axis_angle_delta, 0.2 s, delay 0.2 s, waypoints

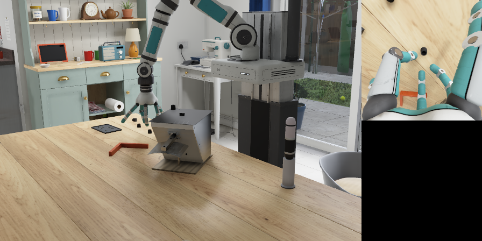R 417 -276 61, -1 0 -100, 0 100 0, 41, tips 0 -29 146, 112 -37 129, 17 23 147, -16 23 147, -113 -36 129. Base. Camera 1396 1487 571, -54 -81 -24, -83 56 -2

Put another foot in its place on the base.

position: -1.4 -0.3 -3.0; rotation: -0.54 -0.42 0.73 0.7; gripper: 2.3; thumb: 0.0 0.9 -0.3; index: -0.7 0.2 0.6; middle: -0.5 -0.7 -0.3; ring: 0.5 -0.7 -0.3; little: 0.8 0.2 0.7
base: 0.0 0.0 0.0
